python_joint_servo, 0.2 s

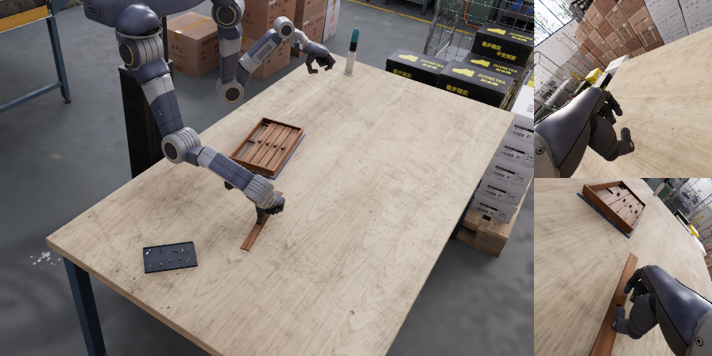R joints 9 37 -4 49 38 -96 -106, 506 -154 7, 0 0 -100, -19 98 0, 15, tips 17 26 107, 17 68 107, 6 43 74, -10 40 66, -21 39 60. L joints 28 6 22 129 5 -84 -8, 346 465 222, 18 17 -97, -72 -65 -24, 13, tips 18 -27 106, 17 -67 107, 7 -43 74, -10 -40 66, -21 -39 59. Torso joints 610. Base. Camera 1098 -1188 1115, -39 68 -62, 84 54 7
right.servo_j([0.152, 0.641, -0.078, 0.857, 0.670, -1.683, -1.843])
right.gripper.move(0.015)
right.move_thumb(0.017, 0.026, 0.107)
right.move_index(0.017, 0.068, 0.107)
right.move_middle(0.006, 0.043, 0.074)
right.move_ring(-0.010, 0.040, 0.066)
right.move_little(-0.021, 0.039, 0.060)
left.servo_j([0.488, 0.106, 0.390, 2.257, 0.086, -1.470, -0.131])
left.gripper.move(0.013)
left.move_thumb(0.018, -0.027, 0.106)
left.move_index(0.017, -0.067, 0.107)
left.move_middle(0.007, -0.043, 0.074)
left.move_ring(-0.010, -0.040, 0.066)
left.move_little(-0.021, -0.039, 0.059)
torso.move(0.610)
base.move(0.000, 0.000, 0.000)

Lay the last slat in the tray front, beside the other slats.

right.servo_j([0.151, 0.642, -0.078, 0.833, 0.669, -1.663, -1.857])
right.gripper.move(0.014)
right.move_index(0.017, 0.068, 0.108)
right.move_middle(0.006, 0.043, 0.075)
left.move_thumb(0.018, -0.027, 0.107)
left.move_middle(0.007, -0.043, 0.075)
left.move_ring(-0.010, -0.040, 0.065)
